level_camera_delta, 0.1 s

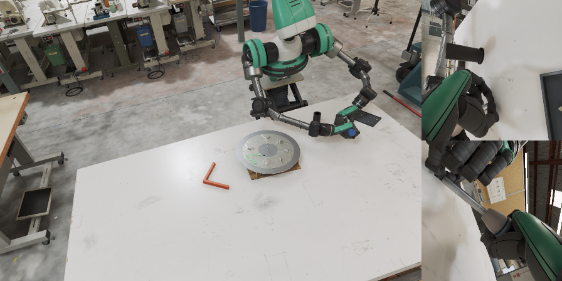R 601 1024 1076, 67 59 -44, 74 -55 39, 0, tips 36 64 103, 20 36 70, 5 35 70, -9 31 66, -21 29 64. L 577 1065 1205, -11 85 -52, 98 0 -21, 0, tips 18 -40 106, 20 -51 106, 6 -44 67, -10 -42 59, -21 -41 54. Base. Camera 1064, -8 66 75, 99 13 0

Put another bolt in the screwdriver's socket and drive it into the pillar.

R499501501499501500500t498502499i501508487m500508487r499510486l499510484 L499501499t501497499i501502499m500500500r500500500l500500500
